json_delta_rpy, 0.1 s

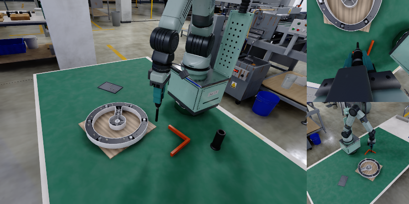R 335 125 244, 0 0 -100, -81 -59 0, 29. Camera 659 572 616, -45 -68 -58, -85 52 6

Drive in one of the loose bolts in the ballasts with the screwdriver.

{"arm": {"position": {"x": 18.4, "y": -13.9, "z": -2.0}, "grip": 0.00}}
